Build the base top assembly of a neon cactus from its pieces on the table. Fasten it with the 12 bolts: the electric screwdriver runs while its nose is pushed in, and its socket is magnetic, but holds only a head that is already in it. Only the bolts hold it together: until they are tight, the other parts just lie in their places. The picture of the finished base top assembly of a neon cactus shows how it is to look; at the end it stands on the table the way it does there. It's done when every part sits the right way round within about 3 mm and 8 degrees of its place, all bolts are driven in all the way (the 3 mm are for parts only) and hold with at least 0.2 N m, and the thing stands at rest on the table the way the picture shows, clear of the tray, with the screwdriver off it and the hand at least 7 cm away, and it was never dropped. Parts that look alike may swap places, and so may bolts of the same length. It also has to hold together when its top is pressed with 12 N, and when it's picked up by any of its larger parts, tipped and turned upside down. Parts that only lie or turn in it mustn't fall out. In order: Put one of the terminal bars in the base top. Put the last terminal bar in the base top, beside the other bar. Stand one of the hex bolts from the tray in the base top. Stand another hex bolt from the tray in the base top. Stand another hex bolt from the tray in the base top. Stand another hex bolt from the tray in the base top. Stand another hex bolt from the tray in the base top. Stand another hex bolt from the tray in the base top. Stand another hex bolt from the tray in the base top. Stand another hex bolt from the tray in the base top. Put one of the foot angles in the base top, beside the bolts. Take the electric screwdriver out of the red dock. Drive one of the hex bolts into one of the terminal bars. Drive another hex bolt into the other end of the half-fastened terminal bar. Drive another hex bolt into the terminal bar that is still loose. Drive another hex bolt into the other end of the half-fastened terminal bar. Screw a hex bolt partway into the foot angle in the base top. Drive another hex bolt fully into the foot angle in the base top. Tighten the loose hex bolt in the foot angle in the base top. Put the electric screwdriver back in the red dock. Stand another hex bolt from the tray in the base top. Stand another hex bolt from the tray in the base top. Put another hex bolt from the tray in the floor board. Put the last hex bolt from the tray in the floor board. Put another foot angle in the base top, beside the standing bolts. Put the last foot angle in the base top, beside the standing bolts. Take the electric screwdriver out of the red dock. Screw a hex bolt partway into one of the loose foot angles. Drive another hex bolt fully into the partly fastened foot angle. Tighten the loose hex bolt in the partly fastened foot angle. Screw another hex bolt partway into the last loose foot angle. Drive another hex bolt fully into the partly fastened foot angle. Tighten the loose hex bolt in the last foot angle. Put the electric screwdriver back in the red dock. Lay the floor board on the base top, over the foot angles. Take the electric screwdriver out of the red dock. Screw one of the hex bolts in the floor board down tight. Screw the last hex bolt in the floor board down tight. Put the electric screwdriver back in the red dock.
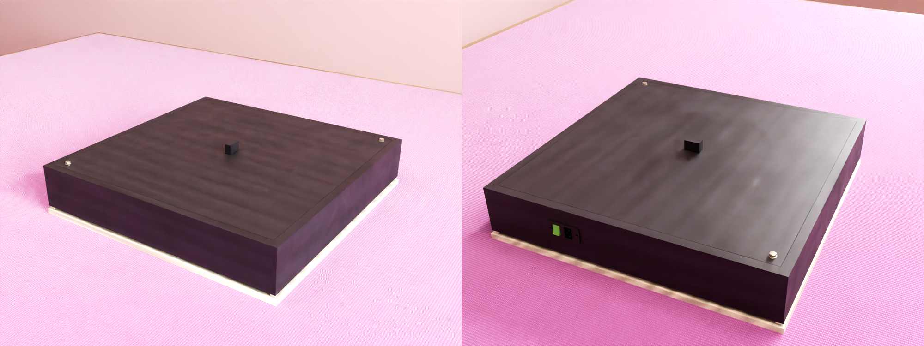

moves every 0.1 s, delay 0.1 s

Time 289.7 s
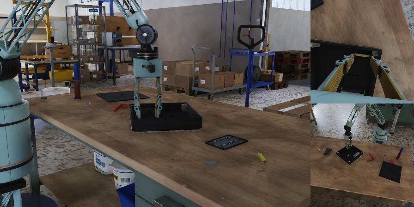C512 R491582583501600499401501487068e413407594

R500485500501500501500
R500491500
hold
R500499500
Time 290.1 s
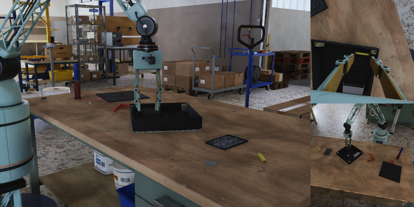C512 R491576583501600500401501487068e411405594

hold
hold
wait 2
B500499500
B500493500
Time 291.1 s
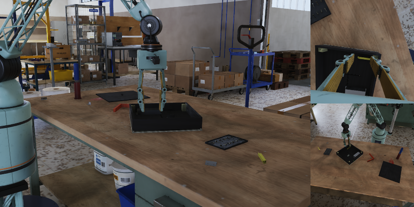C512 R498576573501600500401501487068e418405585

B500444500
B501440500
B501440501
B500443501
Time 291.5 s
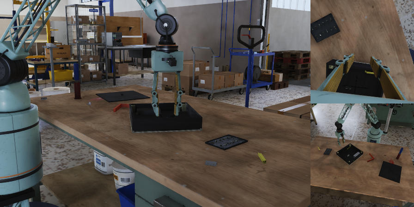C512 R515576554500600500401500487068e435405566

B501448500
B501456500
B500466500
R499499500 B500478500
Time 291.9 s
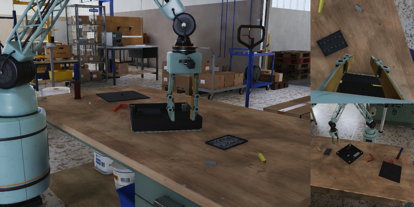C512 R528576539500600501401500487068e448405550

B500489500
hold
hold
hold
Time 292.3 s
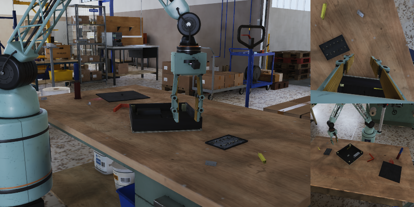C512 R529576537500600500401500487068e449405548

hold
hold
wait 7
R502500499500499500520
R505501497500497500500
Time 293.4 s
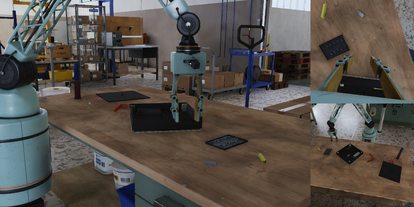C512 R529576537500600500401500487068e449405548

R510502494500494500500
R516503490500491500500
R522504486500487500500
R527506483500484500500
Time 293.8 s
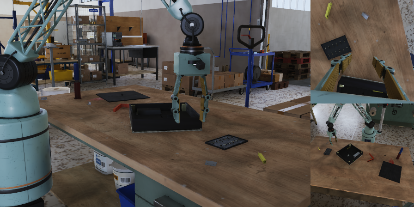C512 R535576533500600500403500476088e454409546

R531506482500483500500
R532507482499482499500
R533507482499482499500
R532506482500482498500
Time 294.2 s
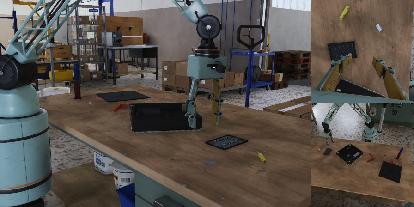C512 R548579526499600500413499451088e463417541

R532506482500482498500
R531505482499482498500
R532505482499482498500
R532505480499483498500
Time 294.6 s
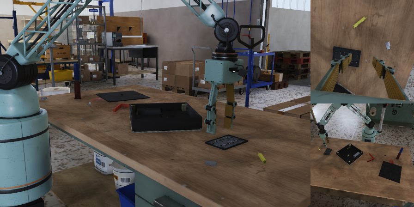C512 R562581518499600501429500429088e472427537

R532505480499483498500
R532505482499482499500
R532505482499482498500
R532506482500482498500
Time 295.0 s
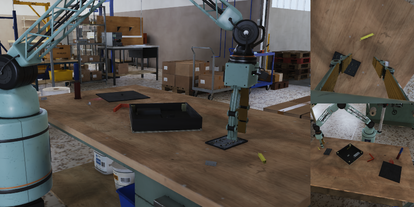C512 R576583510498600500451500413088e480438532

R532505481500482498500
R532505482499483498500
R530505483499483498500
R527505485499485498500
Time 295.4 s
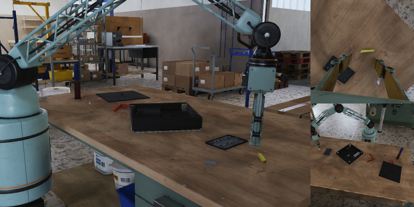C512 R589585502498600501476500403088e488451528

R522505487499488498500
R516503492499491498500
R510502495500495498500
R506501498500497498500
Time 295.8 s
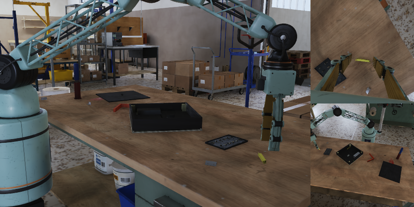C512 R598587497499600500494500400088e493459525

R504500498499498499500
R503500499499498499500
R503500499
hold
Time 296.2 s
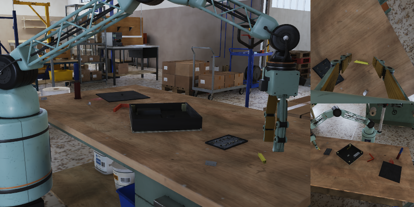C512 R599587496500600500497500400088e493460525

hold
hold
hold
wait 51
R500501500500502500500
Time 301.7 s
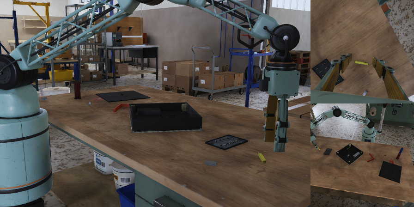C512 R600587496500600500497500400088e493460525

R499501500500505500500
R499501500500506500500
R499500500500507500500
R499500500500511500500
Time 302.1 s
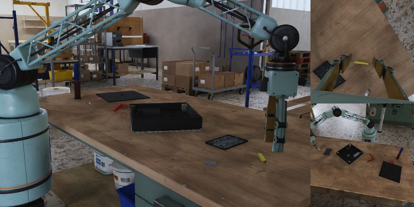C512 R599587496500600500488500401088e493460525

R499500500500515500500
R498500500500517500500
R498500500500518500500
R498500500500518500500
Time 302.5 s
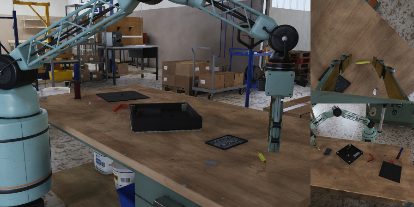C512 R599587496500600500464500407088e492459525

R499501500500518500500
R499501500500518500500
R499500500500518500500
R499500500500518500500
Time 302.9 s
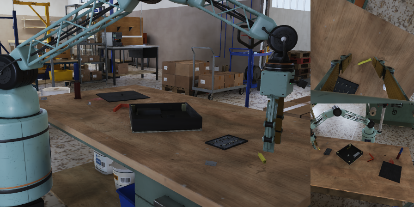C512 R598587496500600499439500420088e492458525

R499500500500518500500
R499501500501518500500
R499500500501518500500
R498501500500518500500
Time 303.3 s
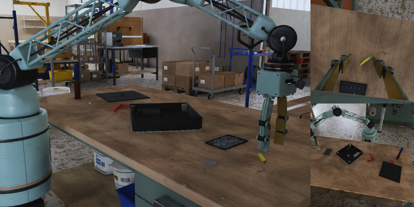C512 R598588496500600500420500440088e492458525

R498500500500518500500
R499500500500518500500
R499501500500518500500
R499501500500518500500
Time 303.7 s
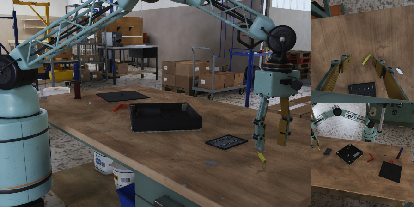C512 R597588496500600500406500465088e492457525

R498500500500518500500
R498500500500518500500
R499500500500518500500
R499501500500518501500
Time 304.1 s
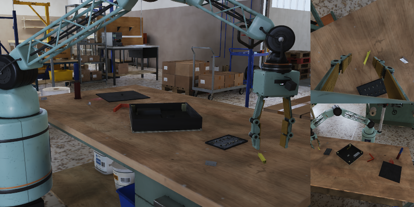C512 R596588496501600499400500492088e491457525

R499501500500517501500
R499501501500517500500
R499500501500518500500
R498500500500518500500
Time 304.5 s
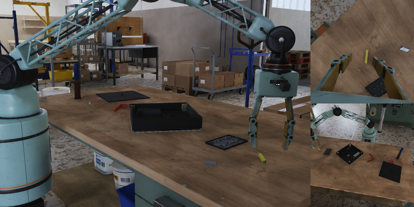C512 R596588496500600499402500519088e491457525

R499501500500518500500
R499500500500518500500
R499500501500518500500
R498500500500518500500
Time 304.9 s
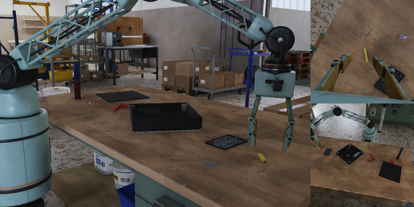C512 R595588496500600499411500546088e491456525

R498501500500518500500
R498501499500518500500
R498501500500518500500
R498501500500518500500
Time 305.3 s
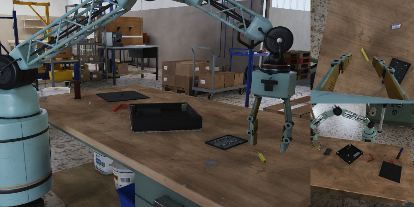C512 R594588496500600499427500569088e491456525

R499501500500518500500
R499500500500518500500
R499500500500518500500
R499500500500518500500
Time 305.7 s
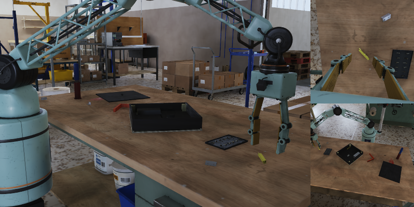C512 R594589496499600499449500586088e491455525

R499501500500518500500
R499501500500518500500
R499502500500518500500
R499502500500517500500
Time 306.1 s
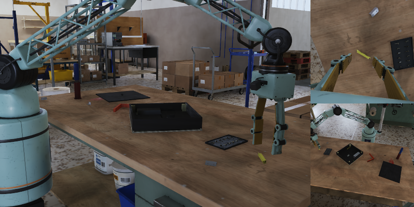C512 R593589496499600499475500597088e490455525

R499504500500517500500
R499505500500516500500
R499508500500513500500
R499510500500508500500
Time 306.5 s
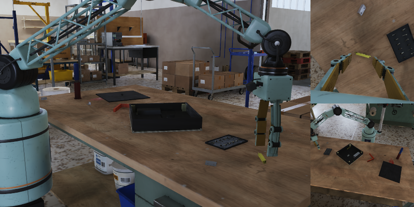C512 R593591496499600499498501600088e491456525

R499510500500504500500
R500505500500502500500
R500501500
hold
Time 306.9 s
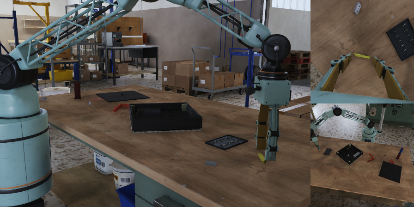C512 R593594496499600500503501600088e491457525

hold
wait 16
R500502500
R499508500
R499513500
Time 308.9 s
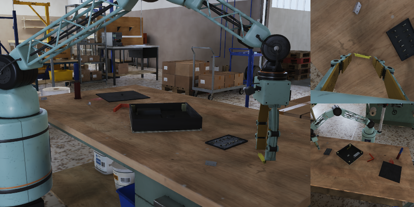C512 R593595497499600499502501600088e492458525

R499512500
R499507500
R500503500
hold
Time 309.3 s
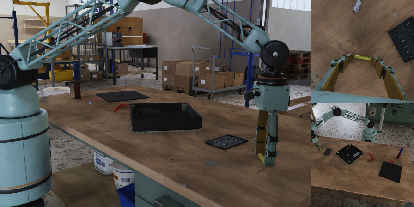C512 R592599497499600500502500600088e492459524

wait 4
R500502500500500500490
R500502500500500500490
R500502500500500500490
R500503500500500500460
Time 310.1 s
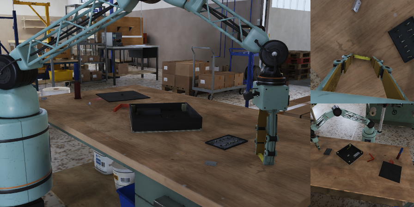C512 R592599497500600500502500600078e492458524

R500503500500500500490
R500503500500500501490
R500503500500500501490
hold
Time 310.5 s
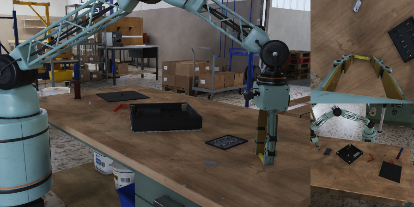C512 R592598497499600500502500600076e492459524

R500503500
hold
hold
hold
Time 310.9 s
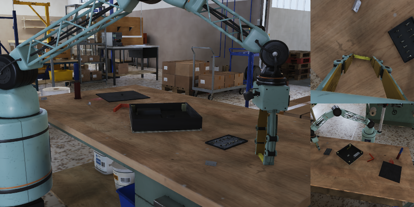C512 R592598497499600500502500600076e492459524

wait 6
R500502500500500500500
R500498499500498498500
R499492499500496495500
R498491499500493491500
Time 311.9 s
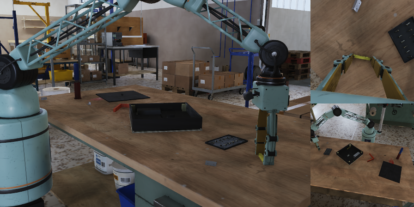C512 R592598496501600500500500600076e490456524

R498494499501491487500
R497498499502490485500
R497498499502489485500
R497498499503489486500
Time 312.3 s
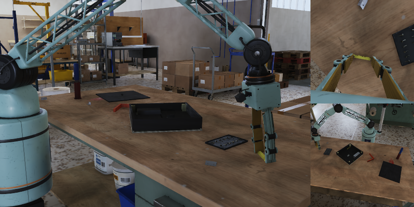C512 R591596496520598502487501599076e482444522

R497498499504490487500
R497499498504491488500
R497498498504492489500
R498499499504492490500
